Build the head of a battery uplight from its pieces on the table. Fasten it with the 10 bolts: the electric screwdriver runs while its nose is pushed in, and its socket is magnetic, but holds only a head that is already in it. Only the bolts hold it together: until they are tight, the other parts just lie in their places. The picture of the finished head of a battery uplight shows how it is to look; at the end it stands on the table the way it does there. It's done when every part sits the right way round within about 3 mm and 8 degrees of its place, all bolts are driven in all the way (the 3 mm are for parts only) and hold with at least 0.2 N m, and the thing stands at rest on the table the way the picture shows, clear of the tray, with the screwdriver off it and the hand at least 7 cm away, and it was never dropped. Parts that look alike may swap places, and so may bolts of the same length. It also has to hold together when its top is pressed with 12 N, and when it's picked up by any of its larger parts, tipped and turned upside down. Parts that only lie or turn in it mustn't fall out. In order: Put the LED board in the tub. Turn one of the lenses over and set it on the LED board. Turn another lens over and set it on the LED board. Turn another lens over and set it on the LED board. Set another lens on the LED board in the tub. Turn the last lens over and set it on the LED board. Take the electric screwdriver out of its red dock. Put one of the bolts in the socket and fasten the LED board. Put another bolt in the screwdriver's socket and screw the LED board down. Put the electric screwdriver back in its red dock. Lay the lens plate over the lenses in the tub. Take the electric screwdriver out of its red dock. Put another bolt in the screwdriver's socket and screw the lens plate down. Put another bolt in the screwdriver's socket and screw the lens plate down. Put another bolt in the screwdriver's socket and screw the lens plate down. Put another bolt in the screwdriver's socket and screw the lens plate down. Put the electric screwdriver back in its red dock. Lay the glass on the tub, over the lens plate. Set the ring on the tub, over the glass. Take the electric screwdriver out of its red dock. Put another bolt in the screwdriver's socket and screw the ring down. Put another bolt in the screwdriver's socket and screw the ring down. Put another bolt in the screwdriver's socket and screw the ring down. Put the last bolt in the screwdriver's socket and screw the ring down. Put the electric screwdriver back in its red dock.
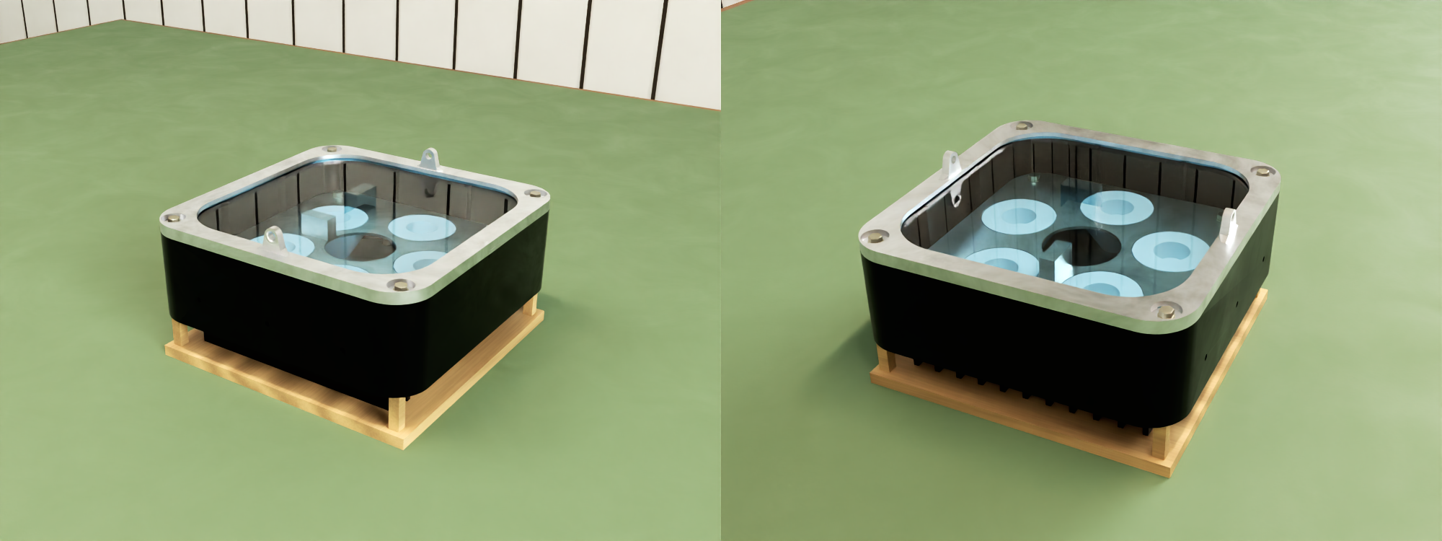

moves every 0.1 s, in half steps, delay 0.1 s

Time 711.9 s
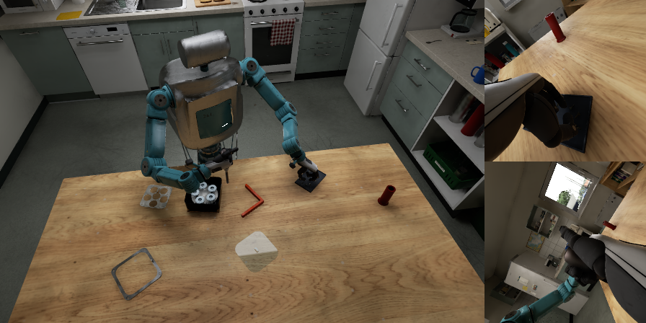C548 R480701455528470591596508474000t567595579i521530570m505531560e392742460 L573779464493598480400493501005t518467606i518438608m506457574e552737548

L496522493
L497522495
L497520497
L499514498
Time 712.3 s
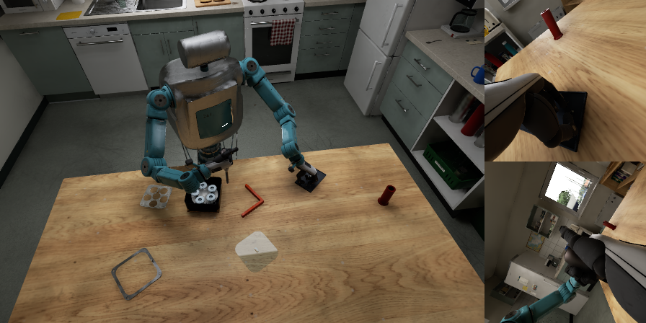C548 R480701455528470591596508474000t567595579i521530570m505531560e392742460 L572784463494598481400494501005t518467606i518438608m506457574e550738546

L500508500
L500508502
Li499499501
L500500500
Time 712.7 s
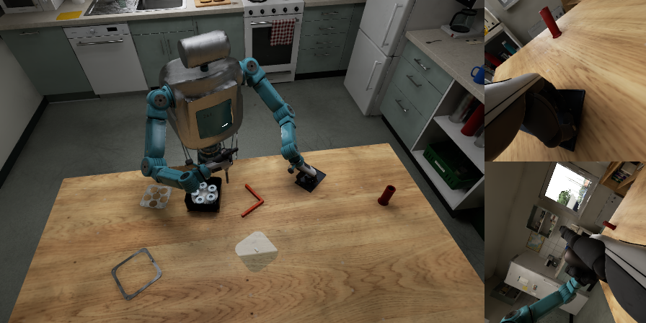C548 R480701455528470591596508474000t567595579i521530570m505531560e392742460 L572786462494598481400494501005t518467606i518439608m506457574e550738546

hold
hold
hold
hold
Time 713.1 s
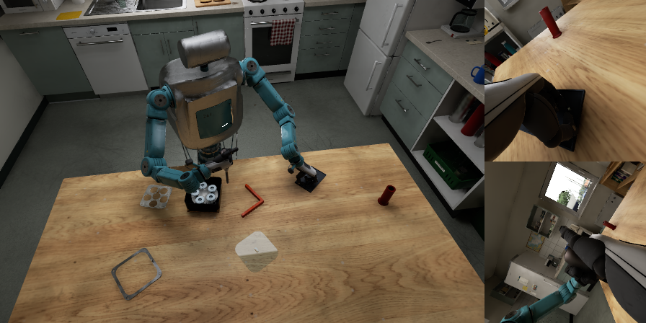C548 R480701455528470591596508474000t567595579i521530570m505531560e392742460 L572785462494598481400494501005t518467606i518439608m506457574e550738546

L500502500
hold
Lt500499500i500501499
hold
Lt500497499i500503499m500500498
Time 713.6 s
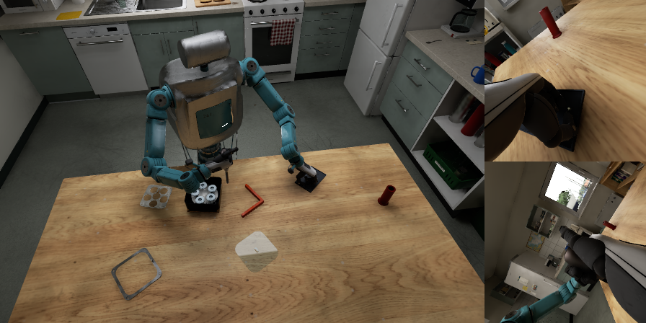C548 R480701455528470591596508474000t567595579i521530570m505531560e392742460 L572786462494598481400494501005t518467606i518439608m506457574e550738546

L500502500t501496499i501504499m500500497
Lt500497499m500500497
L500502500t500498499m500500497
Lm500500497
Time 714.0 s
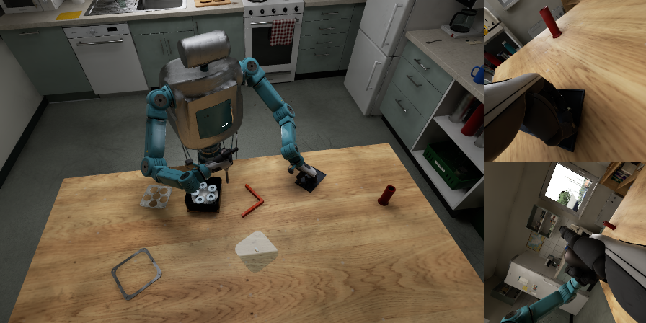C548 R480701455528470591596508474000t567595579i521530570m505531560e392742460 L572786462494598481400494501000t518464605i519442606m506457572e550738546

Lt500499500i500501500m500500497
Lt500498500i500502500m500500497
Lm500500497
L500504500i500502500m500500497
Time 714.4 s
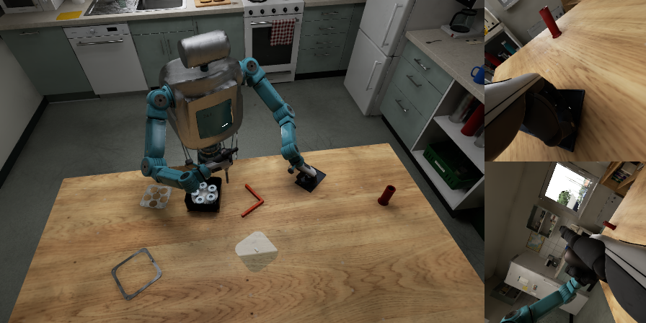C548 R480701455528470591596508474000t567595579i521530570m505531560e392742460 L572786462494598481400494501000t518462605i519444606m506457568e550738546

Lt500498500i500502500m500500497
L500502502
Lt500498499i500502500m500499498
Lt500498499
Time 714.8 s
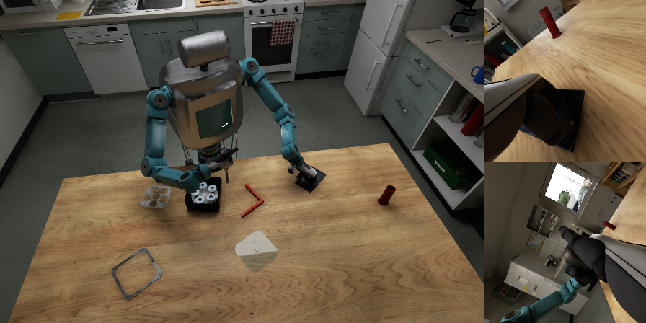C548 R480701455528470591596508474000t567595579i521530570m505531560e392742460 L572786462494598481400494501000t518460605i519446606m507456564e549738546

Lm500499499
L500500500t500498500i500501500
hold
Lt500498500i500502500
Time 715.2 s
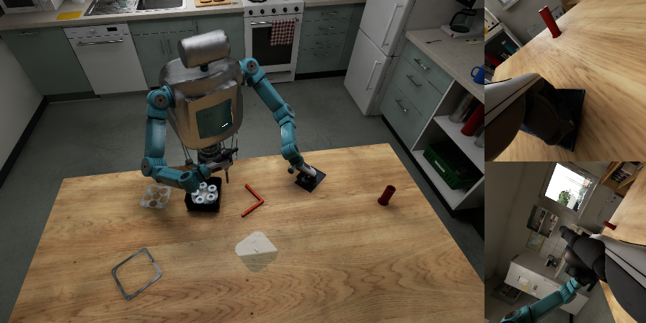C548 R480701455528470591596508474000t567595579i521530570m505531560e392742460 L572786463494598481400494501000t518459604i519447606m507455563e550739546

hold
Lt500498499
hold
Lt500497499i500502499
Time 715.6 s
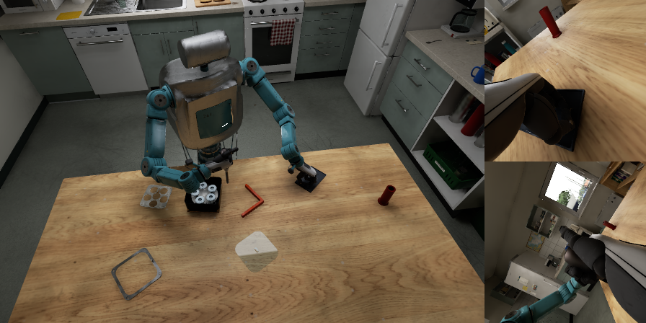C548 R480701455528470591596508474000t567595579i521530570m505531560e392742460 L572786462494598481400494501000t518459605i519447607m507455563e550738546

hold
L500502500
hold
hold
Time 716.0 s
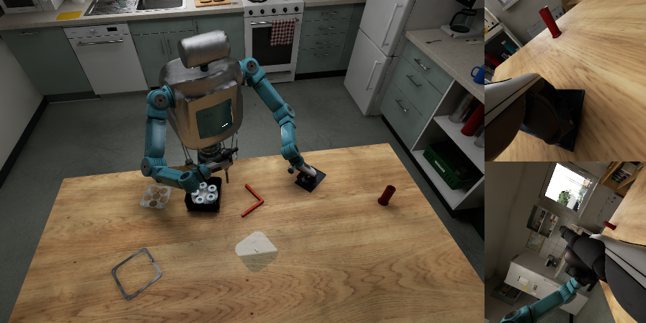C548 R480701455528470591596508474000t567595579i521530570m505531560e392742460 L572786462494598481400494501000t518459605i519447607m507455563e550738546

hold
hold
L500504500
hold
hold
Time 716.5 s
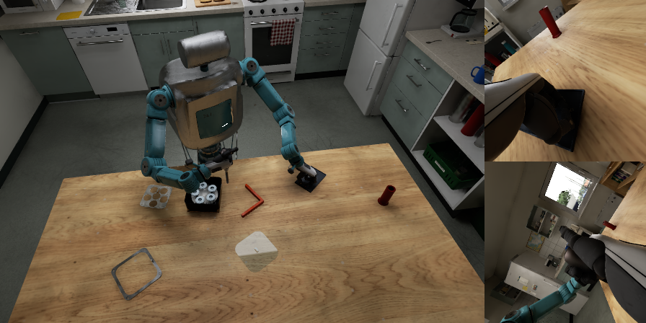C548 R480701455528470591596508474000t567595579i521530570m505531560e392742460 L572786462494598481400494501000t518459605i519447607m507455563e549738546

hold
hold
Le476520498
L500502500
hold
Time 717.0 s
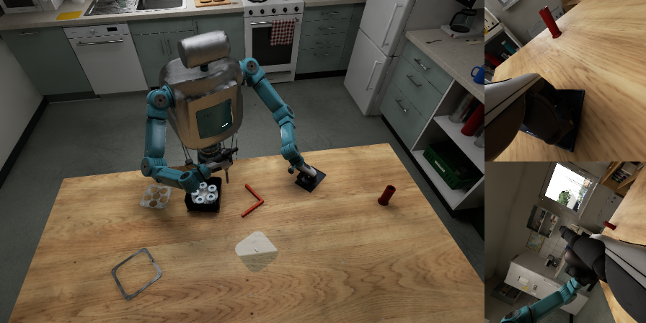C548 R480701455528470591596508474000t567595579i521530570m505531560e392742460 L572786462494598481400494501000t518459605i519447607m507455563e548740546

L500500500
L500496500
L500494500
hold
